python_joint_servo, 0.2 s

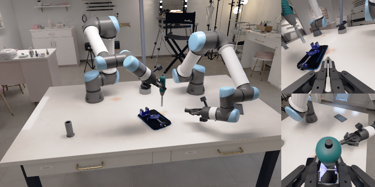R joints 18 13 98 102 43 -101, 474 37 259, -32 66 -68, 90 43 -1, 35. L joints -8 40 89 55 56 -6, 504 209 92, -71 -66 -23, -61 75 -26, 3. Camera 1625 -210 785, -89 9 -44, 12 99 -3
right.servo_j([0.307, 0.224, 1.715, 1.783, 0.751, -1.768])
right.gripper.move(0.035)
left.servo_j([-0.134, 0.691, 1.561, 0.964, 0.976, -0.103])
left.gripper.move(0.003)

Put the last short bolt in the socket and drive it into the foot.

right.servo_j([0.347, 0.298, 1.599, 1.791, 0.739, -1.704])
right.gripper.move(0.025)
left.servo_j([-0.135, 0.659, 1.640, 1.001, 0.792, 0.087])
left.gripper.move(0.000)
